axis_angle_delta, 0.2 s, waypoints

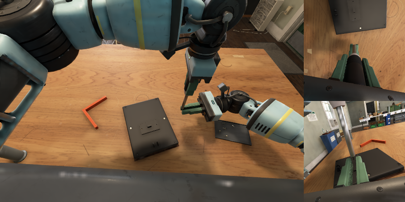R 455 -110 131, -18 98 -8, 98 18 -1, 9. L 453 -97 265, 0 0 -100, 100 0 0, 31. Base. Head 3 54. Camera 180 4 559, 59 3 -81, 5 -100 0

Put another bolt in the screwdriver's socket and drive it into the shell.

right position: 0.1 -0.9 0.1; rotation: -0.12 0.10 -0.99 0.1; gripper: 1.0
left position: 0.2 1.0 0.7; gripper: 0.1
base: 0.0 0.0 0.0
